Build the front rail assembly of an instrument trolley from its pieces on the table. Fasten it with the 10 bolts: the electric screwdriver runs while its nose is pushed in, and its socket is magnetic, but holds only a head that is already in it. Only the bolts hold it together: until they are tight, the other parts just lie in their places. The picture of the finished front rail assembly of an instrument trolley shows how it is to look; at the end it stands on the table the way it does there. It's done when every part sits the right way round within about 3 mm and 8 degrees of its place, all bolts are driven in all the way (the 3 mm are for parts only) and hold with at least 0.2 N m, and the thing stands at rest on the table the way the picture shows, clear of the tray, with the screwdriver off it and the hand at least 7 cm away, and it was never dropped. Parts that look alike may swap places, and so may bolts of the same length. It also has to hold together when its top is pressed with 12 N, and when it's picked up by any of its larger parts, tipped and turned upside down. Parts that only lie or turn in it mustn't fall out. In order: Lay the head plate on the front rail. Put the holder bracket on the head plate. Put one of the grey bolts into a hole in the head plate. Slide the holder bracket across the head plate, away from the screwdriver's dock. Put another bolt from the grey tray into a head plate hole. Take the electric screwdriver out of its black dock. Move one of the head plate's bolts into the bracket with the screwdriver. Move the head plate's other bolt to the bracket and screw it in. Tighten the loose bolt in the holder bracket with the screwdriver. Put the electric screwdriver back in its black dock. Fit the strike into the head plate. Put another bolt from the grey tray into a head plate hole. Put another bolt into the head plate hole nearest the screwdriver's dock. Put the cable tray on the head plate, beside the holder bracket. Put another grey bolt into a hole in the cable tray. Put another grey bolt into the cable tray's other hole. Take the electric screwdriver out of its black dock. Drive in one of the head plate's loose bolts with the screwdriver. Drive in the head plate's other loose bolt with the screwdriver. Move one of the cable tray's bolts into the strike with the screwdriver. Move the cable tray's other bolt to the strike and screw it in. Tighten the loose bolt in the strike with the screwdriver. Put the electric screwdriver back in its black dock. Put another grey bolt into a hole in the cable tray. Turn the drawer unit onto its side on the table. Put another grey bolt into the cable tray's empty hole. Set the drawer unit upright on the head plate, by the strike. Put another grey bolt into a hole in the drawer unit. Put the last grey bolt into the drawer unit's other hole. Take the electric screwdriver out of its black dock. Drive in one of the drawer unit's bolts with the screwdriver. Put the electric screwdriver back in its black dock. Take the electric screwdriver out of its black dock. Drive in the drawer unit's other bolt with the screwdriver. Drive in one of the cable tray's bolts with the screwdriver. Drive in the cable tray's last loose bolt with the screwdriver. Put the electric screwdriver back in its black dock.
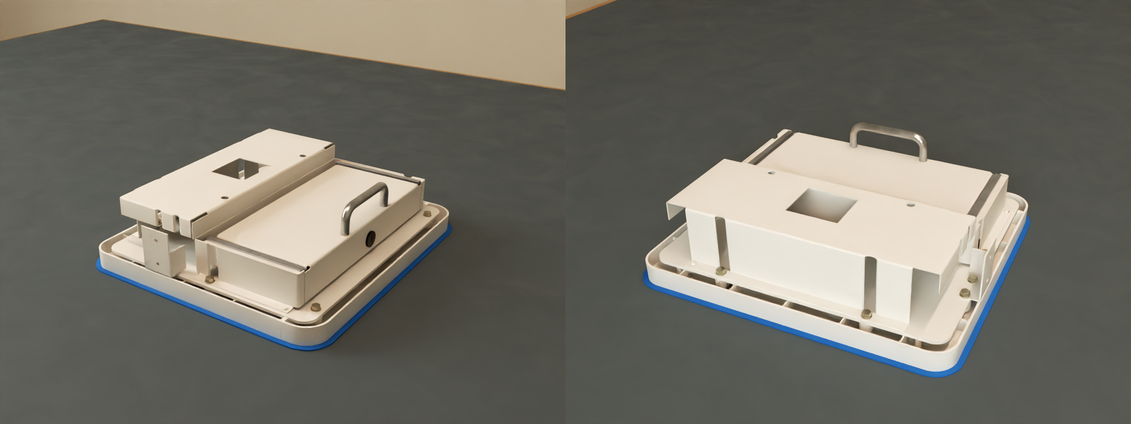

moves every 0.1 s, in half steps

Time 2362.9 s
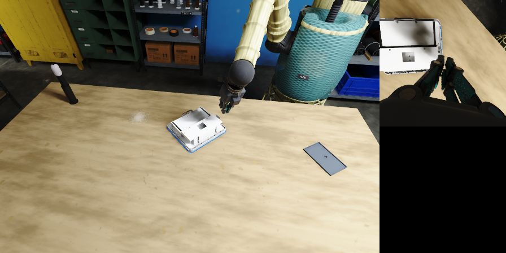C547 R542653417490595531594499533006e589542498

R459504484498480492500
R445508479498472490500
R439510479499466488500e438538501
R439512479498466490500
R441510483498466490500
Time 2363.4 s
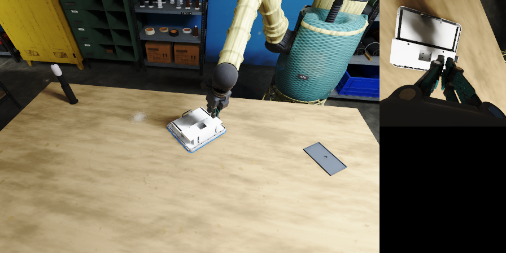C547 R527655412492596528582491556006e575551497

R443510485498466490500
R443510487498466490500e448540504
R443512487498466490500
R444512489498466490500
R446510489498466490500
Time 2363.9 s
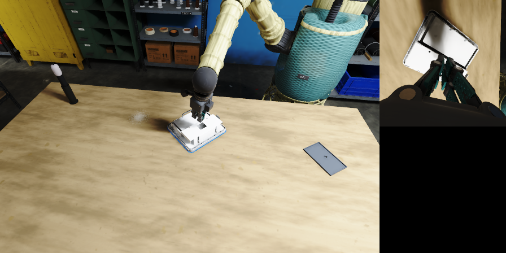C547 R511658408494597525559484579006e562562497

R450510492498468490500
R452512494500468490500
R456512494498466490500
R460512494499466488500e462540504
R464510496499466488500
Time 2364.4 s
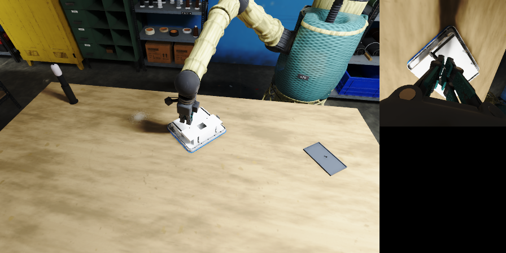C547 R499661406497597522529479593006e552572497

R464512496499468488500
R468512497497468488500
R470510497497468488500
R470510501497468488500
R470510501497468488500
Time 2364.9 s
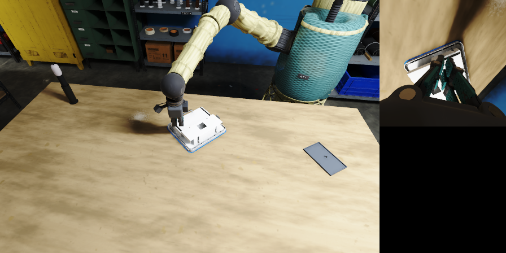C547 R489664405503598520496480598006e545582497

R470506501495466488500
R472504503495468486500
R476504505495468486500
R478504507495468486500e480534507
R478504507493468486500
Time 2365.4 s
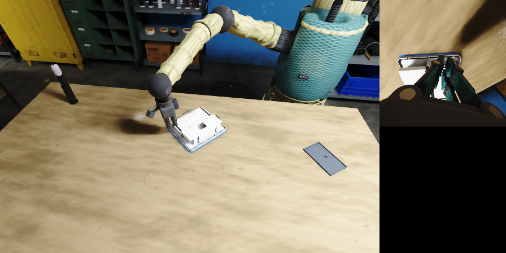C547 R482665405510598517464488592006e540591497

R475508511493470486500
R475516513493470488500
R475520513493470488500
R484528509494478492500
R494536504
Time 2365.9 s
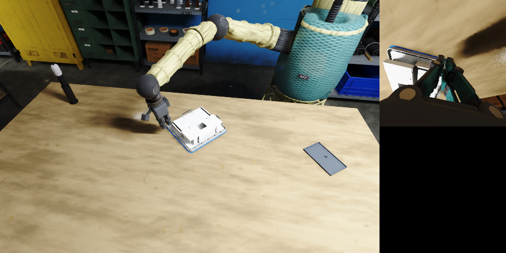C547 R475670408518597514440499580006e535600498

R502536500498498500500
R502530498
R500518498500500500500
hold
hold
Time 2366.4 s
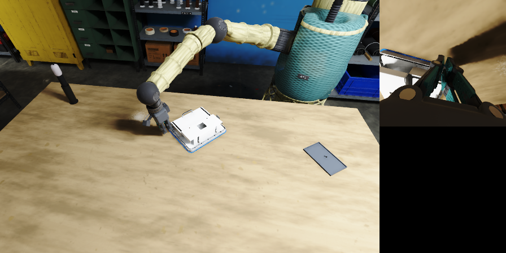C547 R475677408518597514439500580006e534603498

hold
hold
hold
hold
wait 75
R504500500
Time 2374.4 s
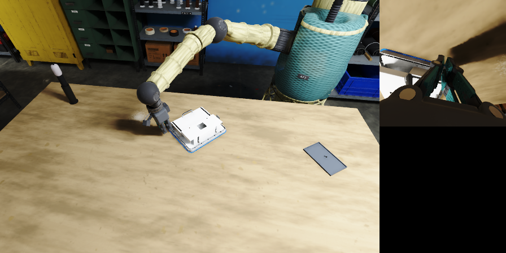C547 R475677408518597514439500580006e534603498

R508504502498500504500
R512506503496500506500
R512504505496500506500
R508506502496500504500
Re493502512
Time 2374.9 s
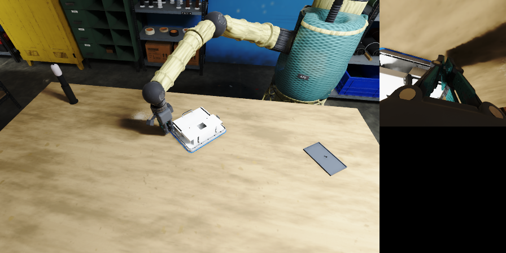C547 R478679409514598511439500579006e533598502

R500504500
hold
hold
hold
hold
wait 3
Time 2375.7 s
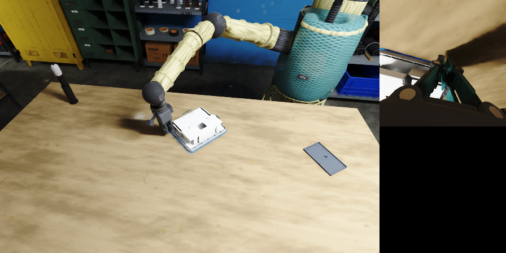C547 R478680409514598511439500579006e533599503

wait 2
R500498500502500498500
R496496502504500496500
R496498504504500496500
R498502504
R500504504500500498500
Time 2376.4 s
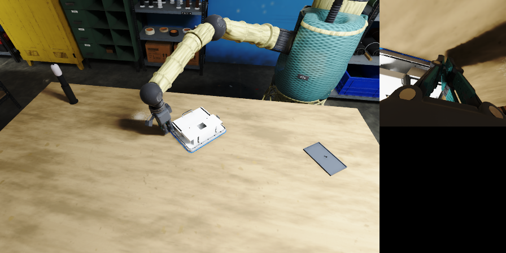C547 R477680409517598513439500579006e533601501

R500502502
R500502502
hold
R502502500
R504502500
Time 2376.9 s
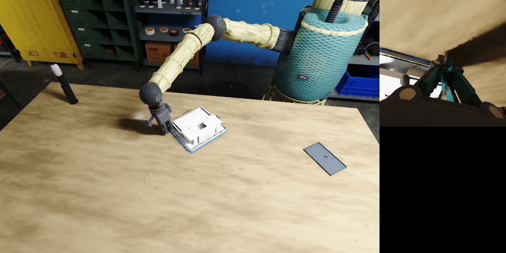C547 R477680410517598513439500580006e533602501

hold
hold
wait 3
R500500500
hold
hold
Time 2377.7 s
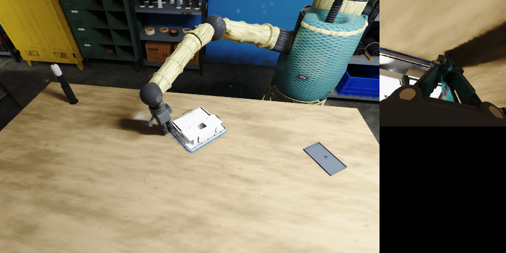C547 R477680410517598513439500580006e533601502

R502500502
hold
hold
R500498500502500500500
hold
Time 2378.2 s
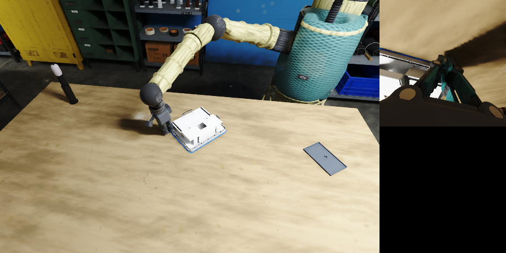C547 R477680410517598513440500580006e533601502

hold
hold
hold
hold
hold
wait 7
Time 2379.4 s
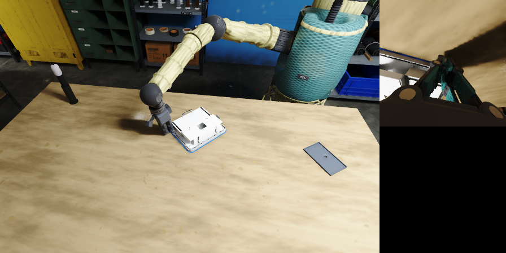C547 R477681410517598513440500580006e533602501

hold
hold
hold
hold
hold
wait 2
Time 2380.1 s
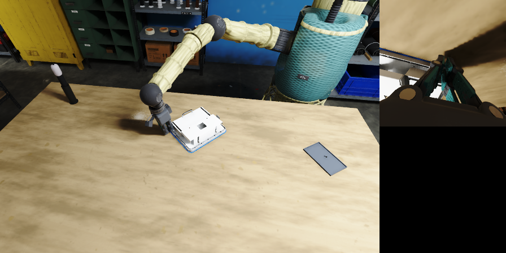C547 R477680410517598513440500580006e533602501

hold
hold
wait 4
R502500500498500504500
R504500500496500508500
R504498502494500508500
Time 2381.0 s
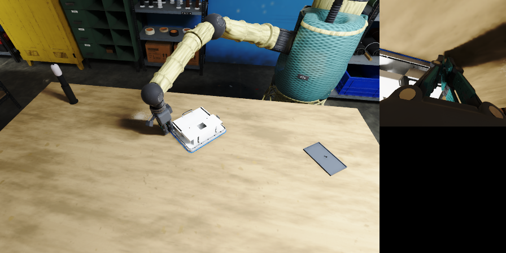C547 R477681410515598512440499580006e533600503

R504500502494500508500
R502500502494500508500
R504500502496500508500
R502502502498500504500
hold
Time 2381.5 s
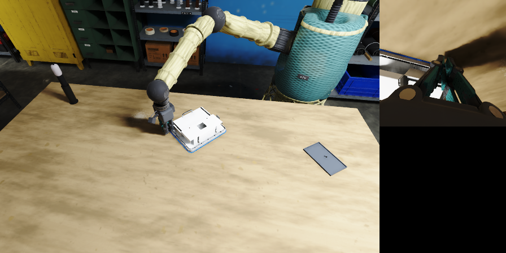C547 R477680410508599506440500580006e532595508

hold
hold
hold
hold
hold
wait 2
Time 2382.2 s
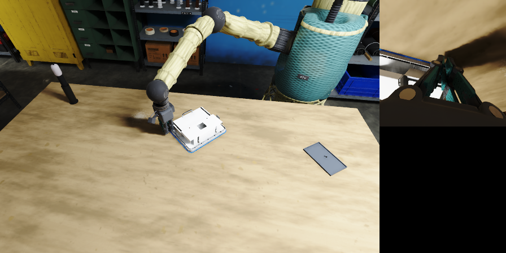C547 R477680410508599506440500580006e532595508

hold
hold
hold
hold
hold
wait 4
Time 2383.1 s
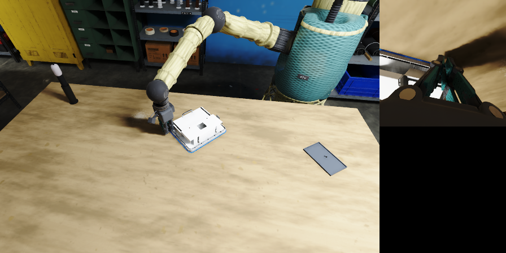C547 R477680410508599506440500580006e532595508

hold
hold
hold
hold
hold
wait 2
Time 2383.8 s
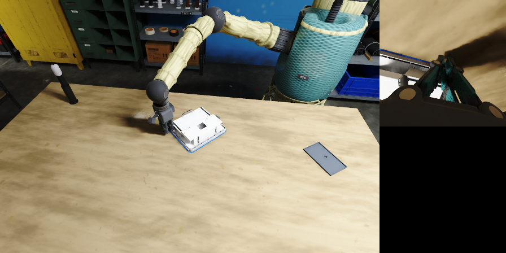C547 R477680410508599506440500580006e532595508

hold
hold
hold
hold
hold
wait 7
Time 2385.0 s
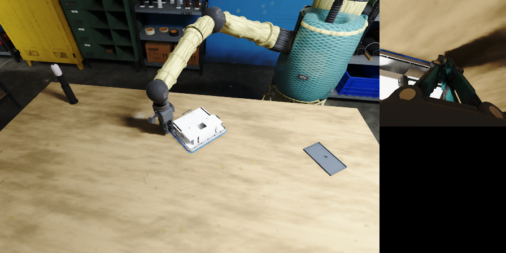C547 R477680410508599506440500580006e532595508

hold
hold
hold
hold
hold
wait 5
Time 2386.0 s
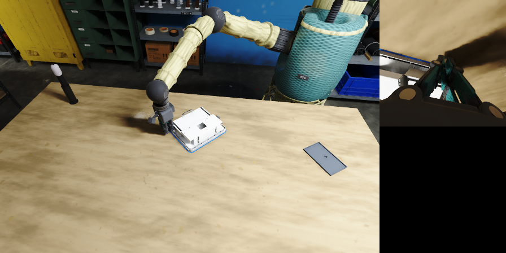C547 R477680410508599506440500580006e532595508

R502504502502500498500
R500506500504500494500
R500506500504498494500
R500504500504498496500
hold
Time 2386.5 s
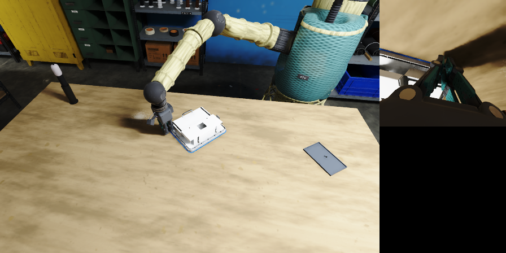C547 R477681410512599509439500579006e532598505

hold
hold
hold
hold
hold
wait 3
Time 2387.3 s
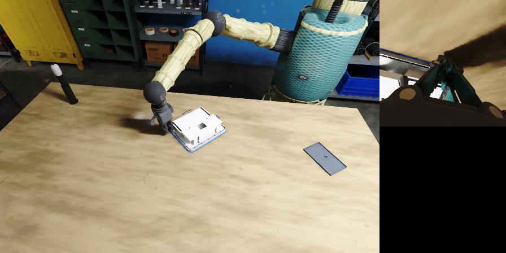C547 R477681410512599509439500579006e532598505

hold
hold
hold
hold
hold
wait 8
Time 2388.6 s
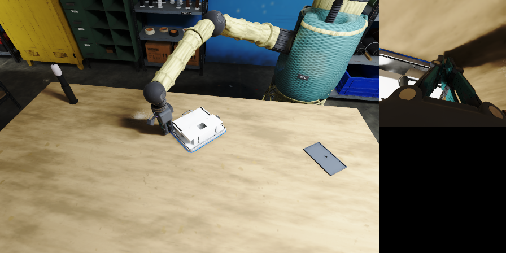C547 R477681410512599509439500579006e532598505

hold
hold
hold
hold
hold
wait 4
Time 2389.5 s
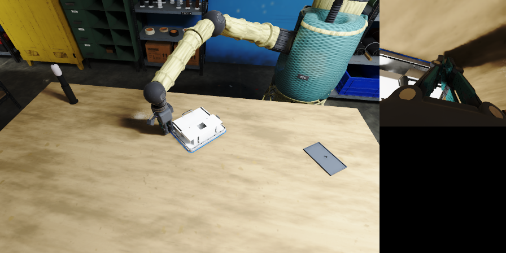C547 R477681410512599509439500579006e532598505

hold
hold
hold
hold
hold
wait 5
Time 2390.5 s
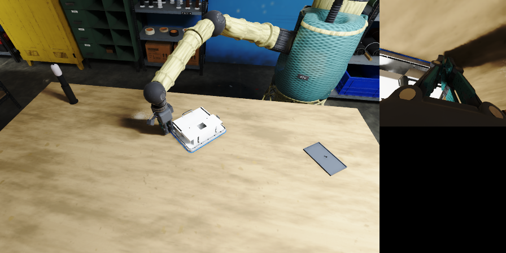C547 R477681410512599509439500579006e532598505

hold
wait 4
R500504500500500500514
R500504500500500500505
hold
hold
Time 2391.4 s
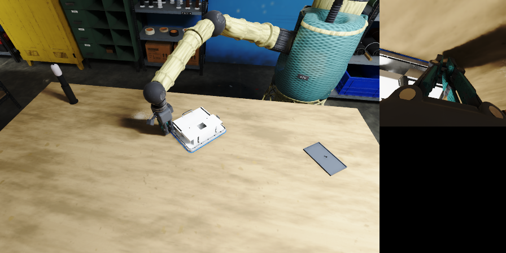C547 R477681410512599509439500579010e532598505

hold
hold
hold
hold
hold
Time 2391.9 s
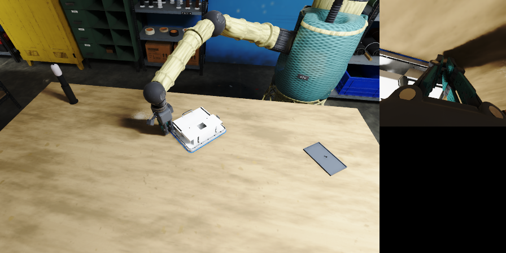C547 R477681410512599509439500579011e532598505

hold
hold
hold
hold
hold
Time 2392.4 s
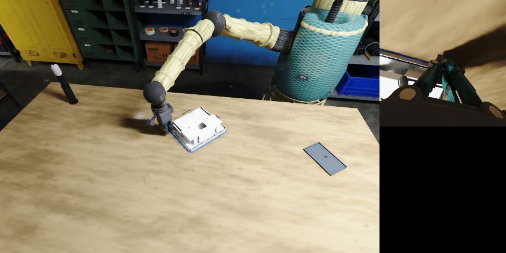C547 R477681410512599509439500579011e532598505

hold
hold
hold
hold
hold
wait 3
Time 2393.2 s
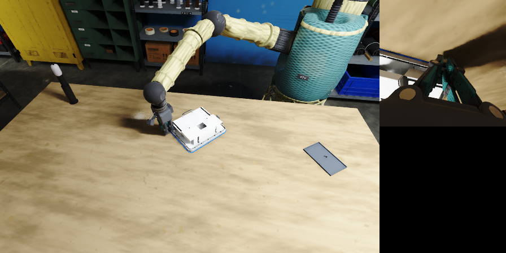C547 R477681410512599509439500579011e532598505

hold
hold
hold
hold
hold
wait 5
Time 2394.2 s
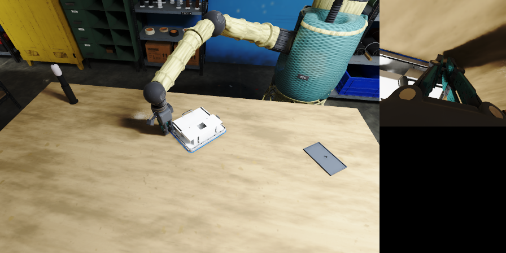C547 R477681410512599509439500579011e532598505

hold
hold
hold
hold
hold
hold
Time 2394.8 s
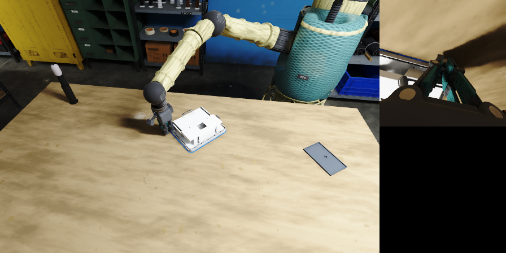C547 R477681410512599509439500579011e532598505

hold
hold
hold
hold
hold
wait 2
